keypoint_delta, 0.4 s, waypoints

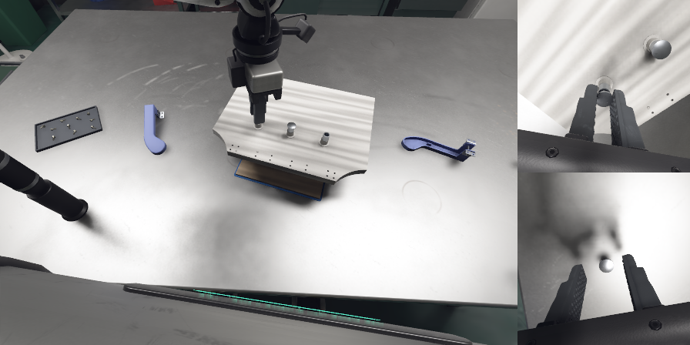R 635 405 112, 0 100 -1, -27 1 96, 40. L -3 320 336, 0 100 0, 28 0 -96, 16. Base. Head 8 58. Camera 1201, 0 85 53, 100 0 0

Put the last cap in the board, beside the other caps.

R499500499502501502502501502 L500504500498500506502500494 B500500500
